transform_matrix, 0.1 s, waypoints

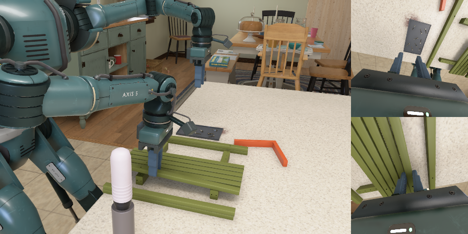R 449 -79 48, -5 0 -100, 2 -100 0, 17. L 459 306 171, 0 0 -100, 2 -100 0, 34. Base. Camera 698 -715 452, -28 89 -36, 95 31 2
right matrix: 0.999 0.018 -0.050 0.449 0.018 -1.000 0.000 -0.079 -0.050 -0.001 -0.999 0.048; gripper: 0.017
left matrix: 1.000 0.021 -0.003 0.459 0.021 -1.000 0.000 0.306 -0.003 0.000 -1.000 0.171; gripper: 0.034
base: 0.000 0.000 0.000

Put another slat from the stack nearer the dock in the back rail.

right matrix: 0.998 0.021 -0.058 0.449 0.021 -1.000 0.000 -0.082 -0.058 -0.001 -0.998 0.048; gripper: 0.000
left matrix: 1.000 0.021 -0.003 0.459 0.021 -1.000 0.001 0.306 -0.003 -0.001 -1.000 0.171
